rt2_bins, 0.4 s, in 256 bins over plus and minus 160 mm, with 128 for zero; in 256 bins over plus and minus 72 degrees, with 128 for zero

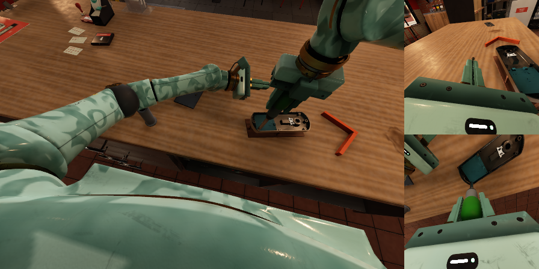R 429 -135 187, -1 0 -100, -10 -99 0, 35. L 592 -131 96, 26 -95 -19, -92 -19 -35, 2. Base. Camera 173 13 480, 40 9 -91, 23 -97 0

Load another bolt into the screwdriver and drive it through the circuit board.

0 150 127 160 128 128 134 197 128 128 128 128 128 128 255 128 128 128
